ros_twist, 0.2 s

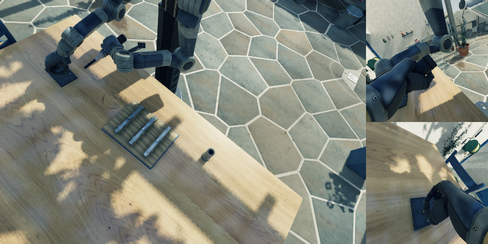R 498 -220 53, 9 3 -100, 78 -63 5, 0, tips 18 39 106, 19 51 107, 7 45 63, -10 43 56, -22 42 51. L 247 -62 185, -33 -39 -86, 10 89 -44, 0, tips 36 -65 102, 20 -35 71, 6 -34 71, -9 -30 67, -21 -29 65. Base. Camera 662 555 907, -42 -15 -89, -63 76 17

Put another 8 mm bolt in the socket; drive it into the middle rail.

right_twist: {linear: {x: -0.022, y: 0.101, z: 0.008}, angular: {x: -0.11, y: 0.16, z: 1.40}}
right_gripper: {position: 0.001}
right_thumb: {thumb_x: 0.000, thumb_y: 0.000, thumb_z: 0.000}
right_index: {index_x: 0.000, index_y: 0.000, index_z: 0.000}
right_middle: {middle_x: 0.000, middle_y: 0.000, middle_z: 0.000}
right_ring: {ring_x: 0.000, ring_y: 0.000, ring_z: 0.000}
right_little: {little_x: 0.000, little_y: 0.000, little_z: 0.000}
left_twist: {linear: {x: -0.003, y: -0.055, z: -0.183}, angular: {x: -0.01, y: -0.02, z: 0.00}}
left_gripper: {position: 0.000}
left_thumb: {thumb_x: 0.000, thumb_y: 0.000, thumb_z: 0.000}
left_index: {index_x: 0.000, index_y: 0.000, index_z: 0.000}
left_middle: {middle_x: 0.000, middle_y: 0.000, middle_z: 0.000}
left_ring: {ring_x: 0.000, ring_y: 0.000, ring_z: 0.000}
left_little: {little_x: 0.000, little_y: 0.000, little_z: 0.000}
cmd_vel: {linear: {x: 0.000, y: 0.000}, angular: {z: 0.00}}
